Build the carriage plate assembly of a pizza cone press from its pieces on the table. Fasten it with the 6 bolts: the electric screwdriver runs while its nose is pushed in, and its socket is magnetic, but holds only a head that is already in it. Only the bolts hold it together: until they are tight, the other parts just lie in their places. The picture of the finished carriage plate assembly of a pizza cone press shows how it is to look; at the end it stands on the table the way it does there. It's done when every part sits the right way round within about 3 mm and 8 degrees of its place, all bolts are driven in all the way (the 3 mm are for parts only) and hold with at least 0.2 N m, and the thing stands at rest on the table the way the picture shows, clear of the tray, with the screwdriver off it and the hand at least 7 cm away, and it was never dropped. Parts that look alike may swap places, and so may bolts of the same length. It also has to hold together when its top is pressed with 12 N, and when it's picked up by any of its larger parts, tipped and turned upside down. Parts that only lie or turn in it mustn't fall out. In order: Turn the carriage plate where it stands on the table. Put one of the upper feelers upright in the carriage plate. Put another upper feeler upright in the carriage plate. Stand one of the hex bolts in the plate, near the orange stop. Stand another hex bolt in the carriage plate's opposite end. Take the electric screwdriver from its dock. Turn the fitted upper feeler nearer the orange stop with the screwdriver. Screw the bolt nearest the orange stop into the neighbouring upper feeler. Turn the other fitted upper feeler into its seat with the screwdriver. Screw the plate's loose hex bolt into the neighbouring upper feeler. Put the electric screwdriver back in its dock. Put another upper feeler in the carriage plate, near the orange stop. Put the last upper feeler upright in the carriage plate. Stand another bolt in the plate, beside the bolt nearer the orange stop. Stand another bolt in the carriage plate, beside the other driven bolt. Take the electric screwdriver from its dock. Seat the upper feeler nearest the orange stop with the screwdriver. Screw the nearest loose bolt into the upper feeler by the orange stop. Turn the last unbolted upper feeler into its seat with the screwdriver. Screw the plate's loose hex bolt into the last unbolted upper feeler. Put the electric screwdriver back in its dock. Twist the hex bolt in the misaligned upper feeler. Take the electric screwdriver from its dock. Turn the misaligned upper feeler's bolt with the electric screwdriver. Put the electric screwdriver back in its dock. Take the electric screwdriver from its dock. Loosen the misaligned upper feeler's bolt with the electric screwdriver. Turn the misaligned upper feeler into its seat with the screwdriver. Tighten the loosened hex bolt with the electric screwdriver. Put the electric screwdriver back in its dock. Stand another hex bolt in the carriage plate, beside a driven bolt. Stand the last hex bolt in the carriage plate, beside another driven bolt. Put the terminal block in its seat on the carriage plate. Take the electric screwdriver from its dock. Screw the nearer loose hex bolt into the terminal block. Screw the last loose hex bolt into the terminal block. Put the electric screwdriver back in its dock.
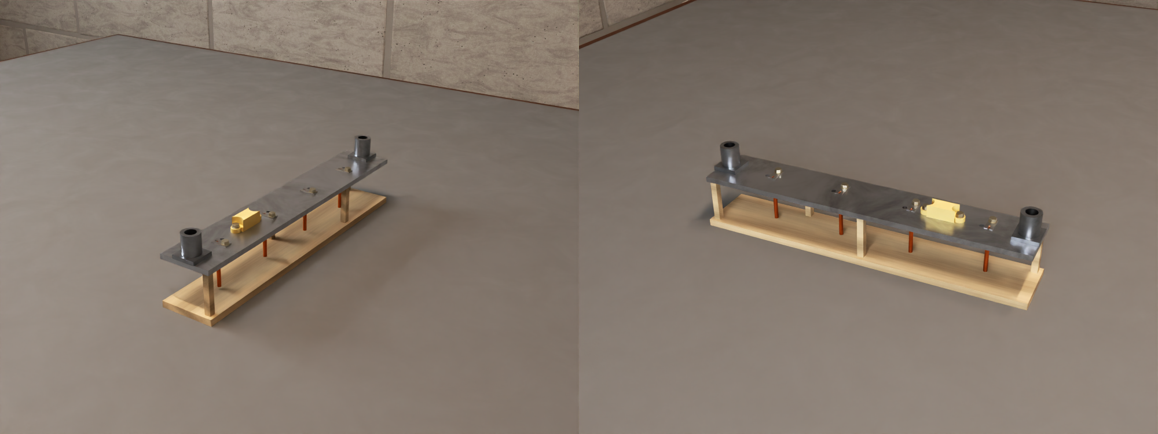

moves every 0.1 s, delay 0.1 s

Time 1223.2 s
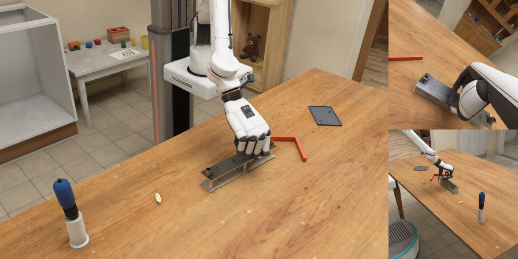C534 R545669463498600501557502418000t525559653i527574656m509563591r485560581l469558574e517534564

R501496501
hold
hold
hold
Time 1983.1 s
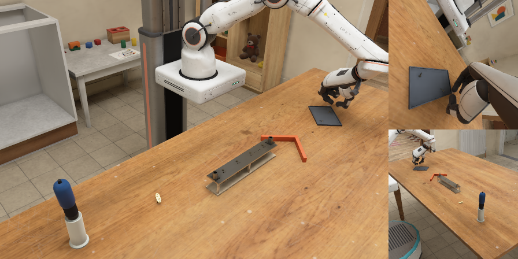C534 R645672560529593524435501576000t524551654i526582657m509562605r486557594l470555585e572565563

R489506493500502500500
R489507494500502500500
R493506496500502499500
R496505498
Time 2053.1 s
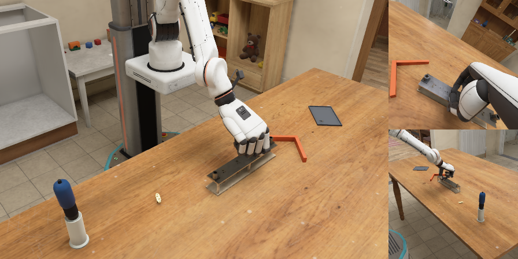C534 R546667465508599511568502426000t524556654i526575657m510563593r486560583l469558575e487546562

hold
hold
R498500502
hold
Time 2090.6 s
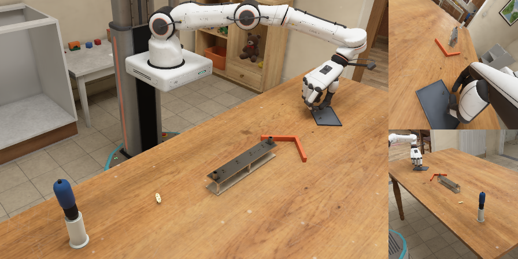C534 R623673548501600502411502455000t524551655i526582656m509561602r486558593l470555583e553593595

Rm500501502
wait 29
B500501500
B504507500
B511519500
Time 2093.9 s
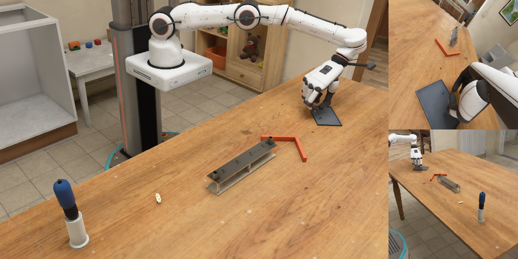C534 R623673548501600502411502455000t524551655i526583656m509561605r486557594l470555584e553593595

B518532500
B522542500
B526548500
R499499501 B527549500
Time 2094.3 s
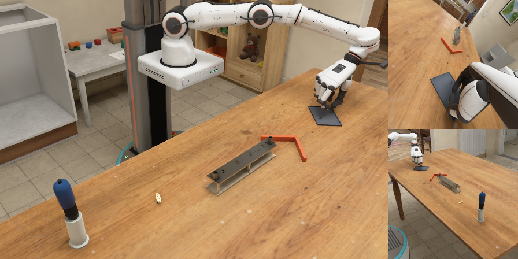C534 R636673551501600502411502455000t524551655i526583656m509561605r486557594l470555584e567593599

B525546500
B522540500
B516529500
B509517500
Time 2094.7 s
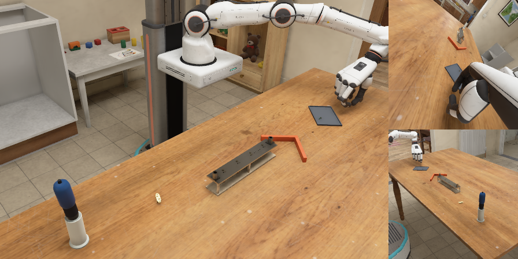C534 R661673558501600502411501455000t524551655i526583656m509561605r486557594l470555584e589593605

hold
hold
hold
hold
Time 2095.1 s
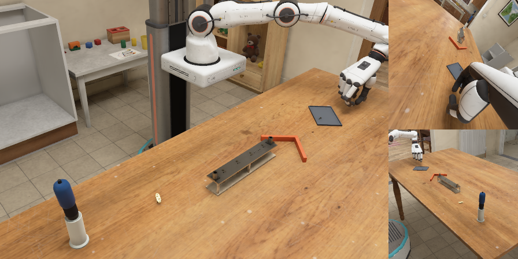C534 R663673559501600502411501455000t524551655i526583656m509561605r486557594l470555584e594593606

R499500501
hold
hold
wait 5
R498496500
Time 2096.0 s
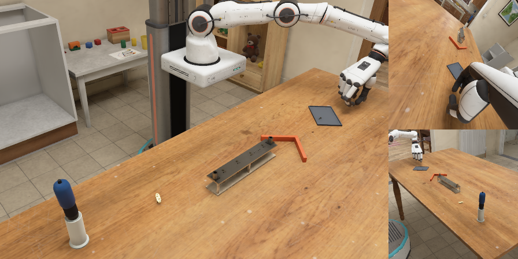C534 R663673559501600502411502455000t524551655i526583656m509561605r486557594l470555584e594593606

R498492500
R493492499498505500500
R486495497496511500500
R483499496494514500500
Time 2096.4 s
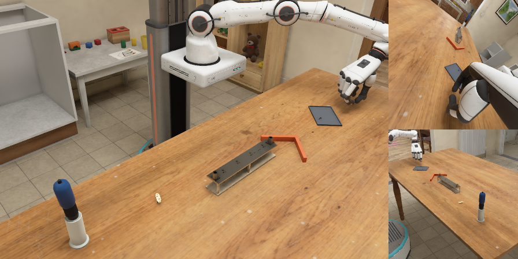C534 R662671559501600500409501458000t524551655i526583656m509561605r486557594l470555584e594591606

R482500497493516500500
R481502497493517501500
R481500496492517501500
R481501495492517501500
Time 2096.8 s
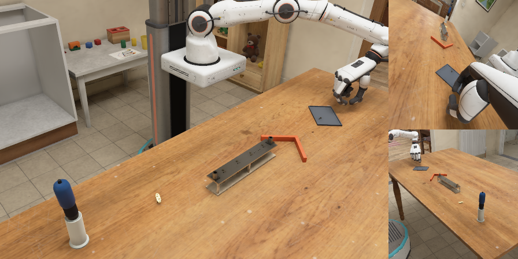C534 R655671557499599488401498484000t524551655i526583656m509561605r486557594l470555584e593588604

R481501495492516501500
R480501495492516501500
R480501495492516501500
R481501495492516501500
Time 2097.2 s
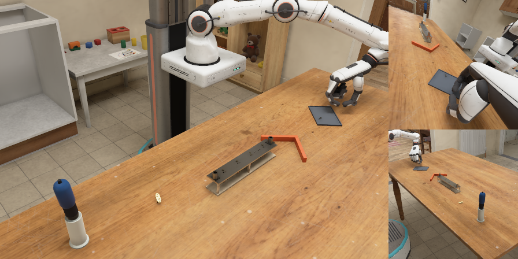C534 R648672554495597478400496506000t524551655i526583656m509561605r486557594l470555584e592587603

R482502495491516501500
R482501496491516502500
R482501496491516502500
R483502496491516501500
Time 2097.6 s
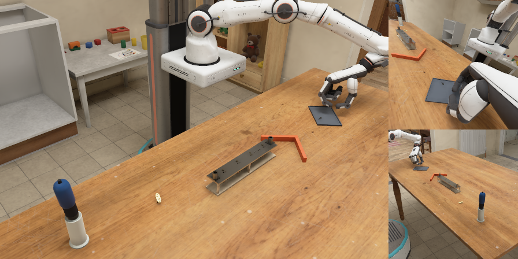C534 R640673552486593466405497531000t524551655i526583656m509561605r486557594l470555584e591587600

R483502496491515501500
R483502496492514502500
R485503496493512502500
R489504497495508501500
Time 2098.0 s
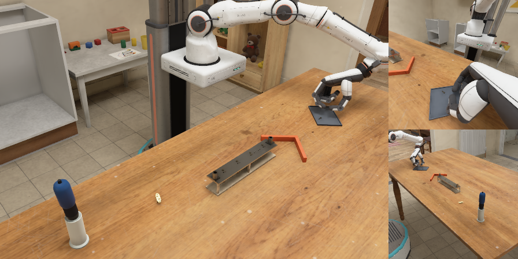C534 R632674550474587458416502554000t524551655i526583656m509561605r486557594l470555584e590588598

R494504498
hold
R499500500
hold
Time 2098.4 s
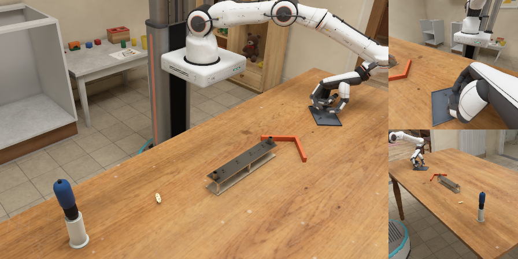C534 R631676549472585456419503558000t524551655i526583656m509561605r486557594l470555584e590589596

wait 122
R498499499
R497500498500499500500
R494501495501498500500
R491502491501497500500
R490502489500496500500
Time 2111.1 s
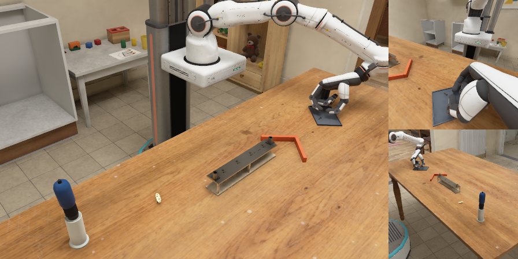C534 R630676548472585456418502557000t524551655i526583656m509561605r486557594l470555584e590589596

R492503491500496500500
R495503495
R497503498
R498504499
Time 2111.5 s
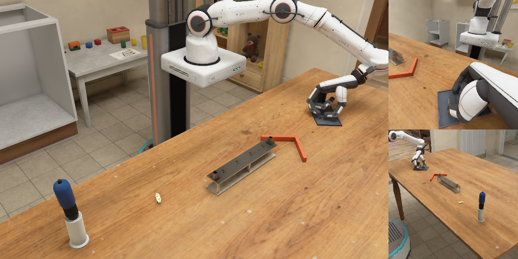C534 R627678544474586455415502553000t524551655i526583656m509561605r486557594l470555584e588586595

R499505499
R499504500
R499502500
hold
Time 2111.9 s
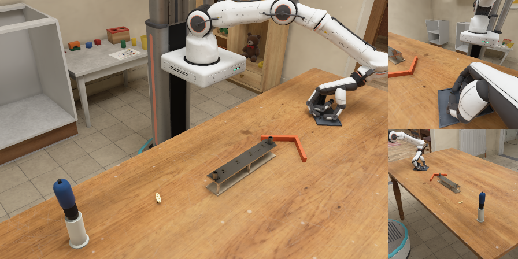C534 R627680543474585455415502553000t524551655i526583656m509561605r486557594l470555584e589588595

hold
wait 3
Rt499504500i500496500
Rt500505500
Ri501495500
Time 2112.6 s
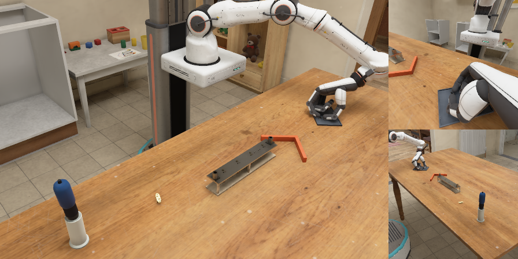C534 R627680543474586455415502553000t524553654i526581657m509561605r486557594l470555584e589588595

Rt500503500i501495500
Rt500503500i501495500
Rt500499500i500499500
Rt500501499i500499499m500500498r499500498l500501499
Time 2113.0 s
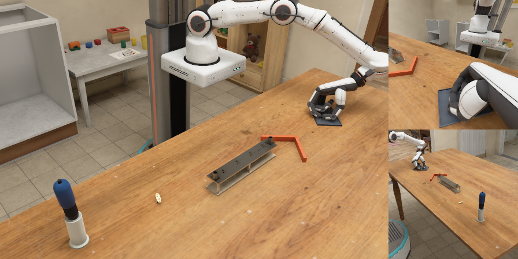C534 R627680543474586455415502553000t525556655i527577657m509561605r486557594l470555584e589588595

Ri500499498m500500496r500500496l500501497
Rt500503499i500498499m500500495r500500496l501501496
Rm500500495r500500496
Rt500502499m500500496r500501496l500501497
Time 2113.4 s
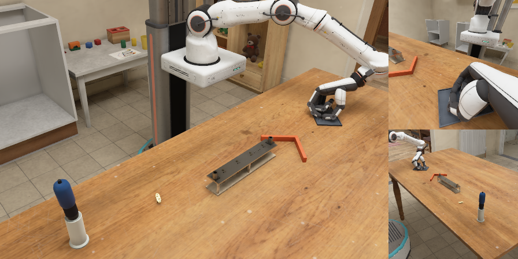C534 R627680543474586455415502553000t525556654i527577657m509562601r486557590l470556581e589588595

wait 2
Rr499501499
Rm500501499
hold
R499498500
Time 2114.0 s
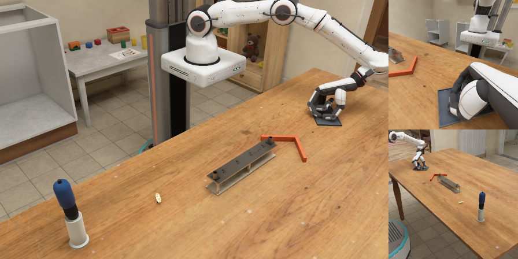C534 R627680543474586455415502553000t525556654i526577657m509562597r486558587l469557578e589588595

R499497500
R499494500
R498492500
R498492500
